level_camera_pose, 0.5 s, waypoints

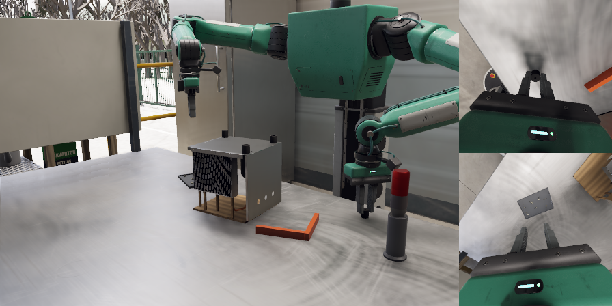R -133 197 1397, 0 100 0, 18 0 -98, 36. L 351 411 1031, 0 100 0, -98 0 -20, 19. Camera 438, -1 24 97, 100 3 0
R467549599500600500518500402036 L588603508500600500402500480019

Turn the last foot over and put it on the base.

R468549598502600497518497402036 L588601508500600500402500480000
